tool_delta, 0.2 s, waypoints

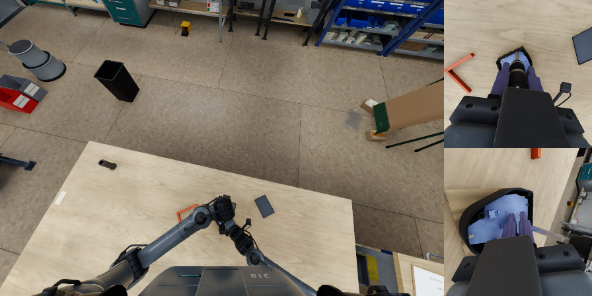R 1 919 -48, -47 69 54, -37 -72 59, 9. L 13 786 9, 3 99 11, 96 0 -27, 31. Base. Head 0 69. Camera 970, 0 93 36, 100 0 0

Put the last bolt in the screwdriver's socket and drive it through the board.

R500498502500500500501 L499499504500500500469 B500500500
